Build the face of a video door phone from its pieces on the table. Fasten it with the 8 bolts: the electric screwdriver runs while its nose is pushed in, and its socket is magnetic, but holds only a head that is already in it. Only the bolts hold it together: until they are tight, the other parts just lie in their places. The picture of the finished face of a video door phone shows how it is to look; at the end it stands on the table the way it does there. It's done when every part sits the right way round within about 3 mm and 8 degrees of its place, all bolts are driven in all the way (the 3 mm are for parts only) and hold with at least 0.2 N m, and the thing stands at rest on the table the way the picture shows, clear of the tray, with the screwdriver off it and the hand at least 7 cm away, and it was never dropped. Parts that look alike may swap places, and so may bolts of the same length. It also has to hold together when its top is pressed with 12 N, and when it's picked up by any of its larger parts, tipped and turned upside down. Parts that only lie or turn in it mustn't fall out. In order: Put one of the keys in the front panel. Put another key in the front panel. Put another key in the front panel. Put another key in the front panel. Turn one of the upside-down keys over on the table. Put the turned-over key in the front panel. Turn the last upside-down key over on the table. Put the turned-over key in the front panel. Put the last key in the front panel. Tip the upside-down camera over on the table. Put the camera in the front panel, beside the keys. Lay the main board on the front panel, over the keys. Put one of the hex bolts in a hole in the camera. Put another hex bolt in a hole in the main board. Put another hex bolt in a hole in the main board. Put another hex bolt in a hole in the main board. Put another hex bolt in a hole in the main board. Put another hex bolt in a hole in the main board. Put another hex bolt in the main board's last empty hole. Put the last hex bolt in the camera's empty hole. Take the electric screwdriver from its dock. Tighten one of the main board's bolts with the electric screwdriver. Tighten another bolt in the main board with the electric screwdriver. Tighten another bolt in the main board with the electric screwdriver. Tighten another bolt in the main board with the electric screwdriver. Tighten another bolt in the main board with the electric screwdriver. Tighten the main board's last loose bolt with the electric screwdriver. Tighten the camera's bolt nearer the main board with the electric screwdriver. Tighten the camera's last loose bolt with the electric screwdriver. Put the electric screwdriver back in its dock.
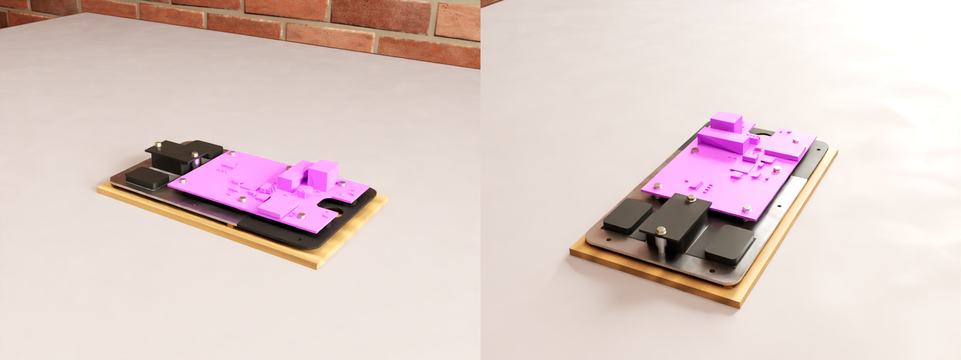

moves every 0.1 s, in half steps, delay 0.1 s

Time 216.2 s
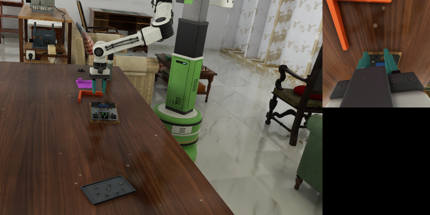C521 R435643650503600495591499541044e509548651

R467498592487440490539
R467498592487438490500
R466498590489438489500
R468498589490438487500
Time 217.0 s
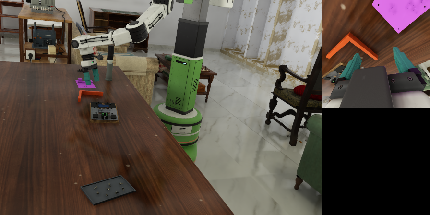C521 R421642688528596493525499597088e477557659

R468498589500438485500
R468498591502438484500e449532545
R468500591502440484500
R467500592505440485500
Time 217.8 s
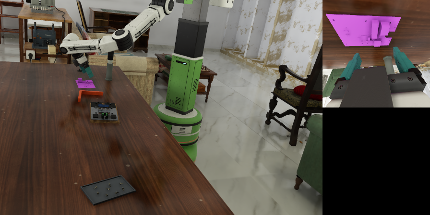C521 R406642727539586531439499579088e458573678

R468500589511440491500
R468500589514440492500
R468500589515438494500e523544525
R468500591516438496500
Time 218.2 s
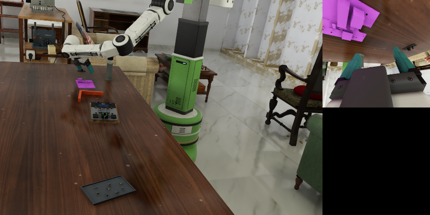C521 R399642746527580554411500545088e459581685

R466500590516438498500
R466500590516438498500
R465498588515438500500e542550534
R466498585514440503500
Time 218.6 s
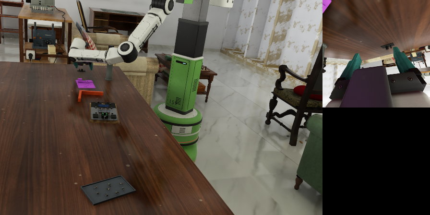C521 R392642766501573569400500501088e466592692

R470498579513446505500
R476498568513454505500
R483498548509466505500e525524529
R489498531505478502500
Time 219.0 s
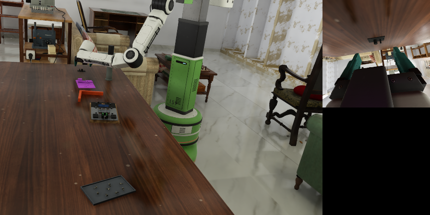C521 R385642781473566571406500465088e474601700

R493498514
R498500505501498502500
hold
hold
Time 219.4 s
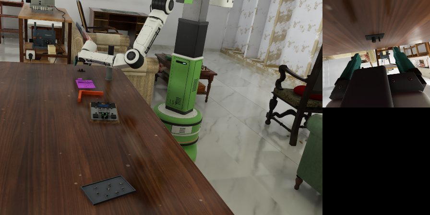C521 R384642784468564569409500458088e475603703

hold
hold
hold
hold
hold
hold
hold
hold
hold
R500498500
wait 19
R500500500500500500482
R500502500503502501500
R499506503505504502500
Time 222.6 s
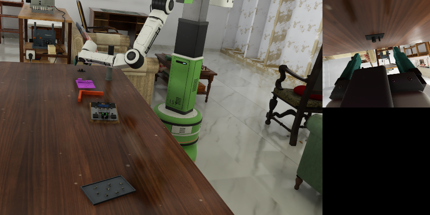C521 R384642784468564570409499459088e475603703

R498510505510508504500
R496514506516512507500
R494516507520514507500
R495518509520514507500
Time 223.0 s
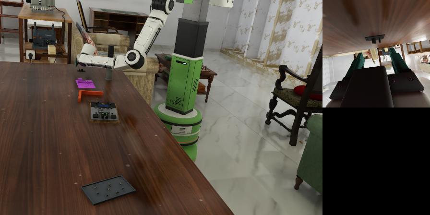C521 R384644785470558576407499464070e476604706

R497514508516510507500
R497508503510506504500
R498504501505504502500
hold
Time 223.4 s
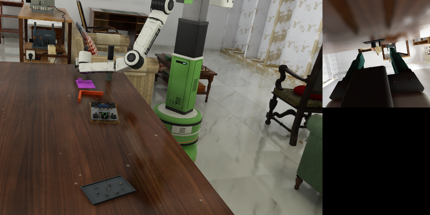C521 R383647786474548584404499471070e475606710

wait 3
R500500500500500500492
hold
R500504500
R501508502
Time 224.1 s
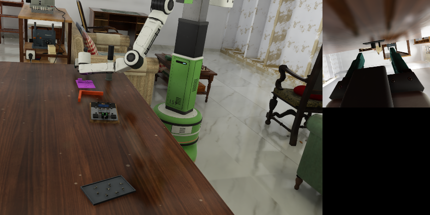C521 R383647786475547585404499472070e475606711

R501510502
R500512500
R499512498
R500512500
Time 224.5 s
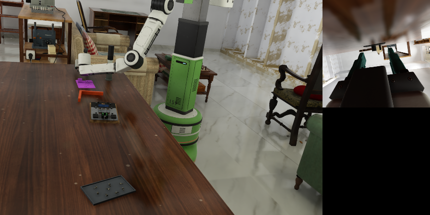C521 R383649786475547585404499472062e475606712

R500510500
R500508500
R500508500
R501508502
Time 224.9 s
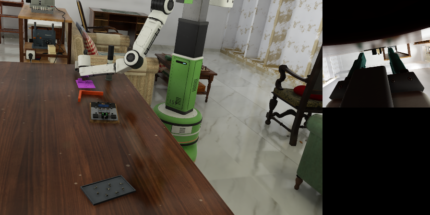C521 R383652786475547585404499472062e474606712

hold
R500502500
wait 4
R500502500500500500460
R500502500500500500460
R500502500499500498460
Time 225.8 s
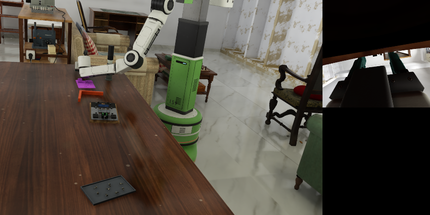C521 R383652786475546585404499472062e474606713

hold
R501502502499500498460
R503502501499500498490
R503504501500500500490
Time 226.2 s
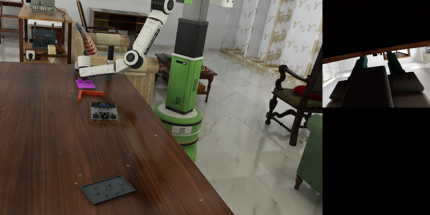C521 R382652786475546585404499472053e474606713

R503504501500500500490
hold
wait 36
R503502501
R503500501497502499500
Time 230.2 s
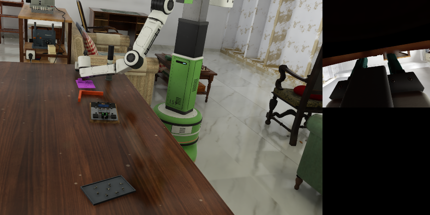C521 R382652786474546585404499472052e475606713

R501496502495502498500
R502492504490504498500
R499488503481508497500
R497488503469516493500e440456460
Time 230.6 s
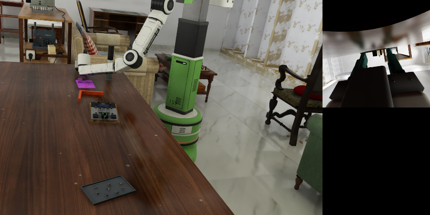C521 R383652786477551583403499474052e473605712

R495488504458520492500
R498490505449524493500
R499492507446526494500
R499496507444526495500
